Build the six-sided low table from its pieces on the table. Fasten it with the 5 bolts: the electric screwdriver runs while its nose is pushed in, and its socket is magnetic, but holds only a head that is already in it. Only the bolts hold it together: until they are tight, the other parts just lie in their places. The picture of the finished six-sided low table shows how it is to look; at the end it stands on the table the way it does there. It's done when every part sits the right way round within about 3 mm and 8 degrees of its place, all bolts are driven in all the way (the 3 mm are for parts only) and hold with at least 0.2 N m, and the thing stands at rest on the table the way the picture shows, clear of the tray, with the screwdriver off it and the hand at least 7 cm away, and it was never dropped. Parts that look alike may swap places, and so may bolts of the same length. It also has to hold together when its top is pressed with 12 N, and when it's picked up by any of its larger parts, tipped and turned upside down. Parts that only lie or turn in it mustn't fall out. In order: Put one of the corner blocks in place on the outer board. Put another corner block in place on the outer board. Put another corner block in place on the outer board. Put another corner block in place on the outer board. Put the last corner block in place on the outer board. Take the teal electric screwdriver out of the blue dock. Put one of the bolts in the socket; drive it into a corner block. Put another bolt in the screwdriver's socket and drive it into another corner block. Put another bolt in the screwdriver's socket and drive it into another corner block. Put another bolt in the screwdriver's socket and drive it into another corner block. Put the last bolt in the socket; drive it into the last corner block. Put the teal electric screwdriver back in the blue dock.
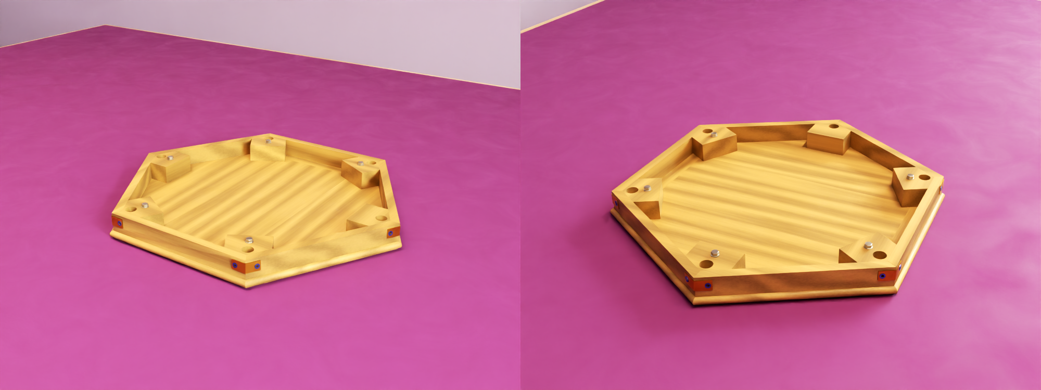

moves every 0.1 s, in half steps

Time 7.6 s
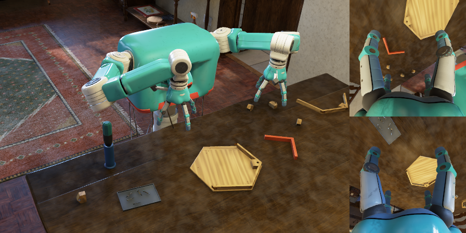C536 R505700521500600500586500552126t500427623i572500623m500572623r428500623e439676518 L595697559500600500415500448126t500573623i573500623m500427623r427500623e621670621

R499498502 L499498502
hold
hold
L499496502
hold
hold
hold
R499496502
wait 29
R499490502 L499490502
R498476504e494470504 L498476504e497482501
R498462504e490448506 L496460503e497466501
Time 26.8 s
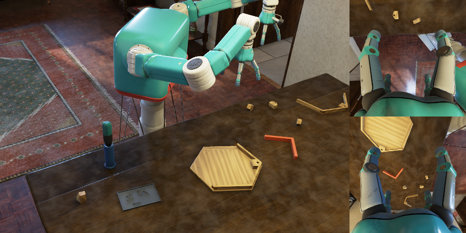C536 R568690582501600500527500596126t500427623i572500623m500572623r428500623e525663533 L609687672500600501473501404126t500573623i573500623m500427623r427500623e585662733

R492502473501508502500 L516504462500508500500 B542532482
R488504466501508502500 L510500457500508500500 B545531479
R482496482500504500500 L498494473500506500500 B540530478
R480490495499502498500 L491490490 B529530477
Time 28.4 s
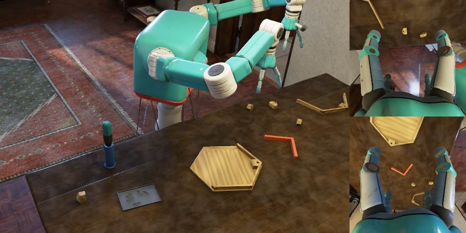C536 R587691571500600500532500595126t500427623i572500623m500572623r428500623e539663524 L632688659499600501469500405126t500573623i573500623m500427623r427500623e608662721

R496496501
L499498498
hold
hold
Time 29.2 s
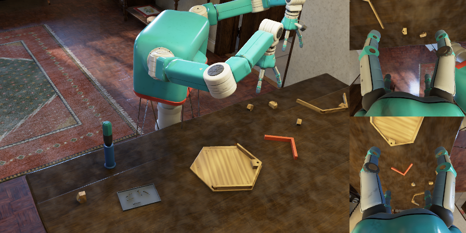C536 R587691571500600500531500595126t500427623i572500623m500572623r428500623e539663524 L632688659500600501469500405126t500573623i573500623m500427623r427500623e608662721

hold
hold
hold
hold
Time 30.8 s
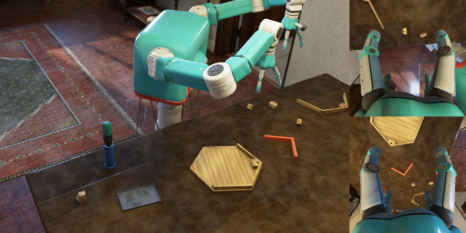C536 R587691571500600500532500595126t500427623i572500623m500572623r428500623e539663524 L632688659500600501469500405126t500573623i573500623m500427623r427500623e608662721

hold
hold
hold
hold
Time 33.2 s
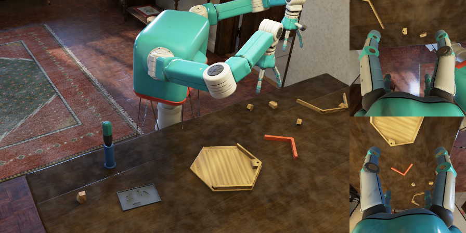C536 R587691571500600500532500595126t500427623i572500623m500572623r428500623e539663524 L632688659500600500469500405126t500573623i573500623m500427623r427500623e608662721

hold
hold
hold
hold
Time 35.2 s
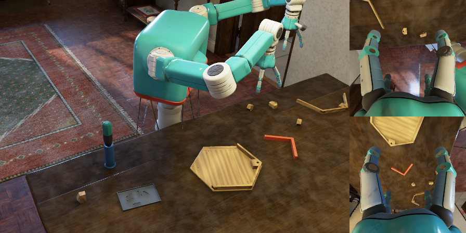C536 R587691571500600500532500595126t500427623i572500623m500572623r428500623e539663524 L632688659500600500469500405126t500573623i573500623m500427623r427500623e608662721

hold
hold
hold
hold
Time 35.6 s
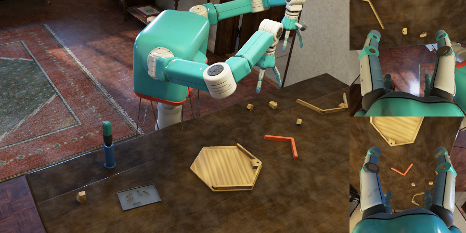C536 R587691571500600500532500595126t500427623i572500623m500572623r428500623e539663524 L632688659500600500469500405126t500573623i573500623m500427623r427500623e608662721

hold
hold
hold
hold
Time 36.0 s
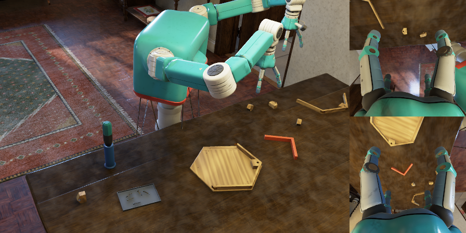C536 R587691571500600500532500595126t500427623i572500623m500572623r428500623e539663524 L632688659500600500469500405126t500573623i573500623m500427623r427500623e608662721

hold
hold
hold
hold
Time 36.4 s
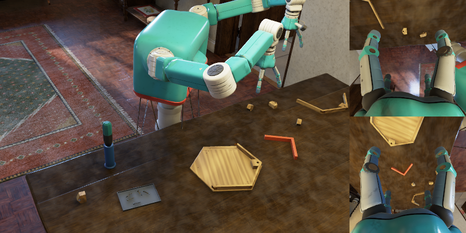C536 R587691571500600500532500595126t500427623i572500623m500572623r428500623e539663524 L632688659500600500469500405126t500573623i573500623m500427623r427500623e608662721

hold
Li502500499r498500499
Li508500496r492500496
Li514500492r486500492
Li519500488r481500488
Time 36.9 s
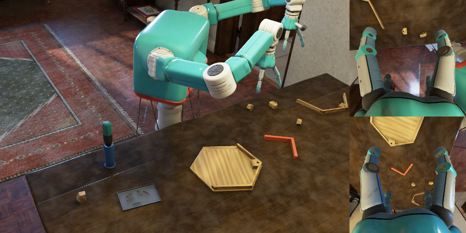C536 R587691571500600500532500595126t500427623i572500623m500572623r428500623e539663524 L632688659500600500469500405126t500573623i581500619m500427623r419500619e608662721

Li516500489r484500489
Li511500492r489500492
Li506500495r494500495
Li502500498r498500498
Li502500499r498500499
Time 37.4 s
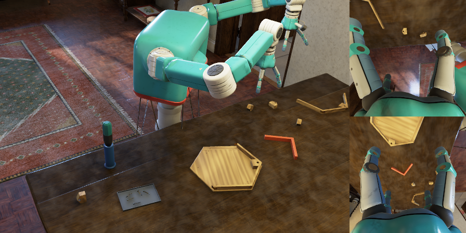C536 R587691571500600500532500595126t500427623i572500623m500572623r428500623e539663524 L632688659500600500469500405126t500573623i595500609m500427623r405500609e608662721

L493510498500494500500t500493500m500508500
L484536495500480500500t500488500m500512500e497498516
R499498503 L474562492499468498500t500488500m500511500e494492525
L470578491499460498500t500491499m500511499
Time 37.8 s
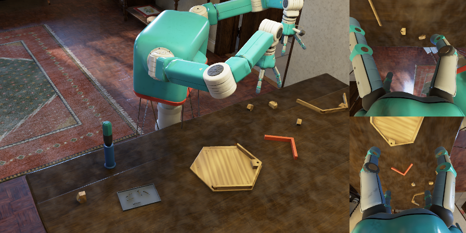C536 R587691571500600500532500595126t500427623i572500623m500572623r428500623e539663524 L629696658500600501482501402110t500562624i597500608m500438624r403500608e608661724

L467588490500454500500t500494500m500511500
L466594488498452501500t500495500m500511500e507534508
L462592487498452501500t500495500m500512500
L460588488500454500500t500494500m500512500
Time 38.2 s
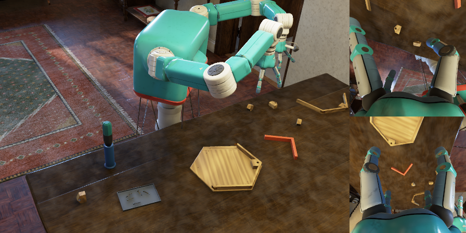C536 R587691571500600500532500595126t500427623i572500623m500572623r428500623e539663524 L622716655500600500517500402091t500555623i596500608m500450623r404500608e609668726

L460590488500454500500t500493500m500512500
L461588486500452500500t500492500m500512500
L462588487500452500500t500492500m500512500
L462588487500452500500t500492500m500512500
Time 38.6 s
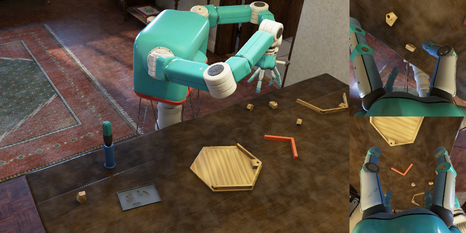C536 R587691571500600500532500595126t500427623i572500623m500572623r428500623e539663524 L614737652500600501551501414069t500546623i596500608m500464623r404500608e610678724

L466584488500454500500t500491500m500512500
R498496501 L471580489499460498500t500488500m500513500
L476566491497466499500t500488500m500506500
L478550492498472501500t500488500m500506500
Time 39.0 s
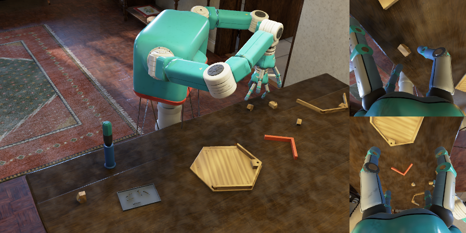C536 R587691571500600500532500595126t500427623i572500623m500572623r428500623e539663524 L608753650500600501573501431046t500535623i596500608m500476624r404500608e611689721

L484532495500480500500t500487500
Lt500497499m500507498
Lt500488494i498500502m500520490r502500502
L498496501t500480489i495500504m500530481r505500504
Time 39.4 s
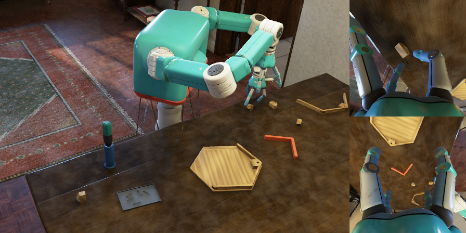C536 R587691571500600500532500595126t500427623i572500623m500572623r428500623e539663524 L605760649500600500581501441025t500523622i596500609m500485621r404500609e610692720

Li493500505r507500505
Lt500491496i494500505m500512493r506500505
Lt500510507i504500496m500479511r496500496
Lm500479511
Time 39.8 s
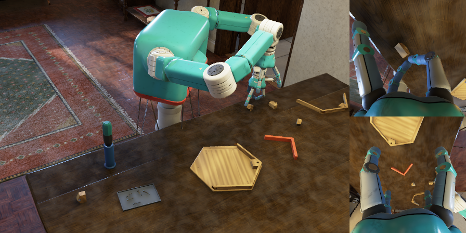C536 R587691571500600500532500595126t500427623i572500623m500572623r428500623e539663524 L605760649500600500580500441000t500511618i592500613m500500613r409500613e610692720

hold
Lt500503502
hold
hold
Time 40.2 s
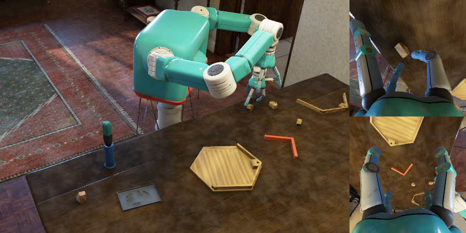C536 R587691571500600500532500595126t500427623i572500623m500572623r428500623e539663524 L605760649500600500580500441025t500520623i593500612m500481623r407500612e610692720

hold
hold
hold
hold
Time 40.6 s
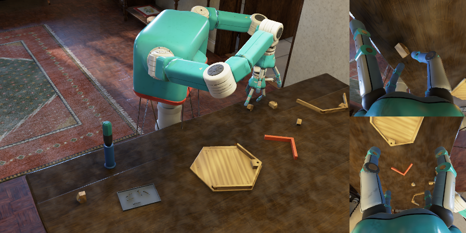C536 R587691571500600500532500595126t500427623i572500623m500572623r428500623e539663524 L605760649500600500580500441025t500519623i593500612m500480623r407500612e610692720

hold
hold
hold
hold
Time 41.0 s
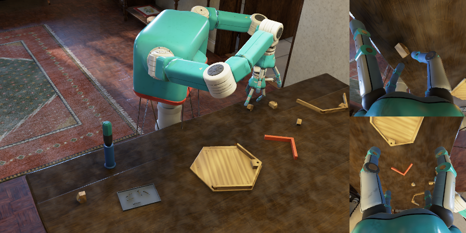C536 R587691571500600500532500595126t500427623i572500623m500572623r428500623e539663524 L605760649500600500580500441025t500519623i593500612m500480623r407500612e610692720

hold
hold
hold
hold
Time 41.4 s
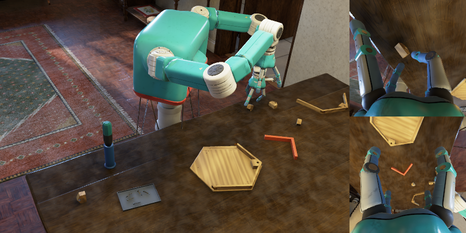C536 R587691571500600500532500595126t500427623i572500623m500572623r428500623e539663524 L605760649500600500580500441025t500519623i593500612m500480623r407500612e610692720

hold
hold
hold
hold
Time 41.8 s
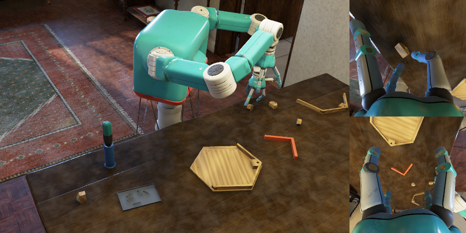C536 R587691571500600500532500595126t500427623i572500623m500572623r428500623e539663524 L605760649500600500580500441025t500519623i593500612m500480623r407500612e610692720

hold
hold
hold
hold
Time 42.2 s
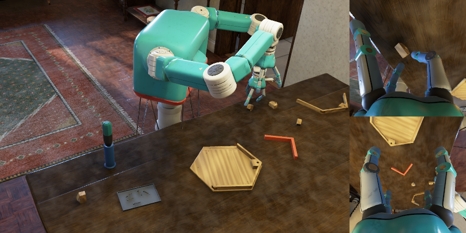C536 R587691571500600500532500595126t500427623i572500623m500572623r428500623e539663524 L605760649500600500580500441025t500519623i593500612m500480623r407500612e610692720

hold
hold
hold
hold
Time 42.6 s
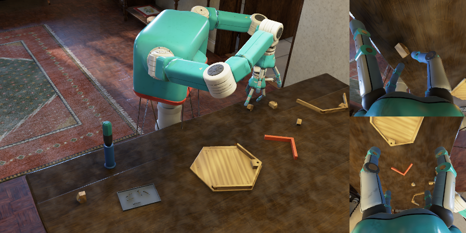C536 R587691571500600500532500595126t500427623i572500623m500572623r428500623e539663524 L605760649500600500580500441025t500519623i593500612m500480623r407500612e610692720

hold
hold
hold
hold
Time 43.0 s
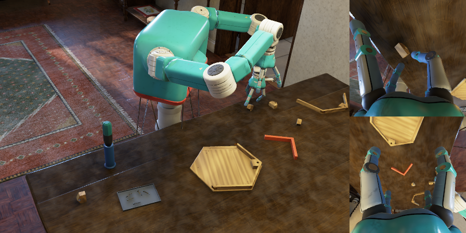C536 R587691571500600500532500595126t500427623i572500623m500572623r428500623e539663524 L605760649500600500580500441025t500519623i593500612m500480623r407500612e610692720

hold
hold
hold
L492512507
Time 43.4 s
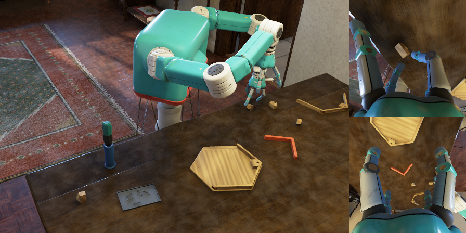C536 R587691571500600500532500595126t500427623i572500623m500572623r428500623e539663524 L605760649500600500580500441025t500519623i593500612m500480623r407500612e610692720

L484530514
L482538516
L489536510e499516503
L493530504
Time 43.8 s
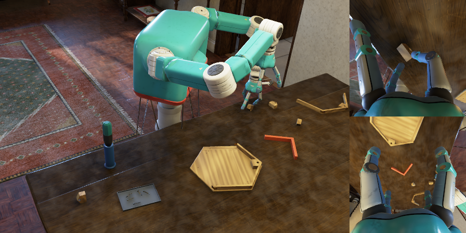C536 R587691572500600500532500595126t500427623i572500623m500572623r428500623e539663524 L603767651500600500581501441025t500519623i593500612m500480623r407500612e610696721

L496522501
L494512502
L491504505499500498500
L488498508492500490500
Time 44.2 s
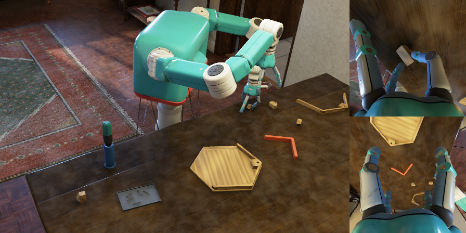C536 R587691571500600500532500595126t500427623i572500623m500572623r428500623e539663524 L602772652500600500580500441025t500519623i593500612m500480623r407500612e609698721

L487496511484500478500
L485496511480500471500
L485498511480500471500
L485500511478500472500
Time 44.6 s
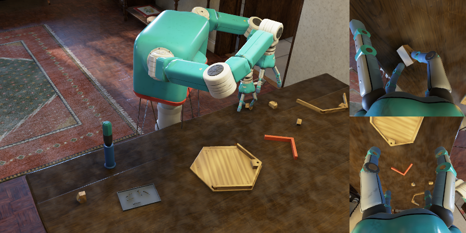C536 R587691571500600500532500595126t500427623i572500623m500572623r428500623e539663524 L599772654519597487578477442026t500519623i593500612m500480623r407500612e608700728

L485500511478500472500
L485502511480500471500
L486504509480500471500
L491502505485500480500e487522517
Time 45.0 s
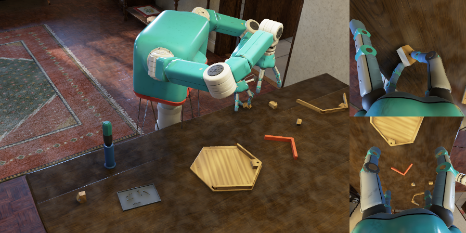C536 R587691571500600500532500595126t500427623i572500623m500572623r428500623e539663524 L597773656539587472570452448026t500519623i593500612m500480623r407500612e604707735

Lt500503500m500497500
L500498500503500501500t500506500m500495500
L501502497508500510500t500503500m500497500
L503502497515500520500t500505500m500494500
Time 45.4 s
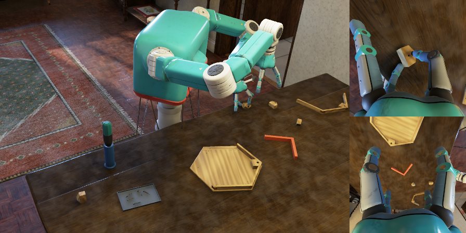C536 R587691571500600500532500595126t500427623i572500623m500572623r428500623e539663524 L597773656539587472570452448033t500524623i593500612m500477623r407500612e604707734

L504502494523500530500t500502500m500497500
L504502494523500532500t500507500m500493500
L503502497520500529500t500503500m500497500
L500502500519500525500t500507500m500493500
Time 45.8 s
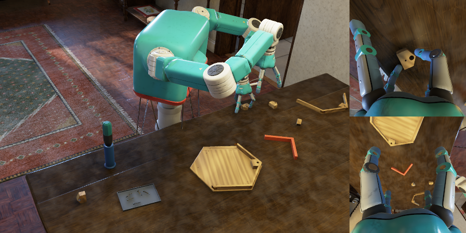C536 R587691571500600500532500595126t500427623i572500623m500572623r428500623e539663524 L597775655518597487578477442044t500529623i593500612m500472623r407500612e607701729

L497502499516500524500t500502500m500497500
L496502501516500522500t500504500m500496500e507488477
L495500504515500518500
L497498503508500512500m500498500
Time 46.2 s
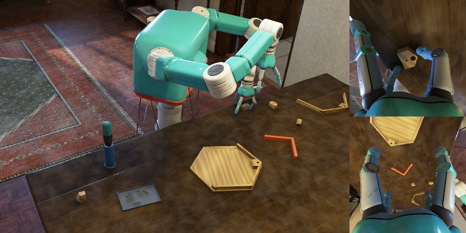C536 R587691571500600500532500595126t500427623i572500623m500572623r428500623e539663524 L596776656502600499580498441052t500533623i593500612m500468623r407500612e609699724

hold
hold
hold
hold
